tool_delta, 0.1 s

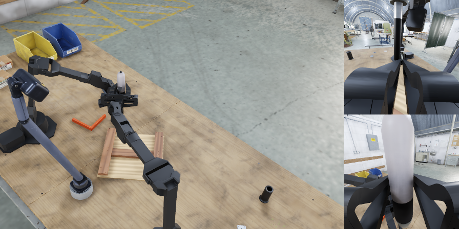R -125 903 1108, -1 3 100, 100 -3 1, 32. L -132 1064 1097, 40 9 -91, -92 1 -40, 2. Camera 1339, 7 69 72, 99 -10 0

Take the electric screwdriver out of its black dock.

R500501500491500500490 L500501501509500499498
